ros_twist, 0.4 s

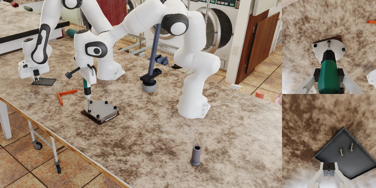R 463 -640 36, 0 0 -100, -97 22 0, 3. L 488 -49 225, 0 0 -100, -32 -95 0, 33. Camera 1308 1005 924, -67 -55 -51, -64 77 2

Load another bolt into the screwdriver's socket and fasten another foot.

right_twist: {linear: {x: 0.000, y: 0.000, z: 0.000}, angular: {x: 0.00, y: 0.00, z: 0.00}}
right_gripper: {position: 0.005}
left_twist: {linear: {x: 0.001, y: 0.001, z: -0.009}, angular: {x: 0.00, y: 0.00, z: 0.00}}
left_gripper: {position: 0.000}
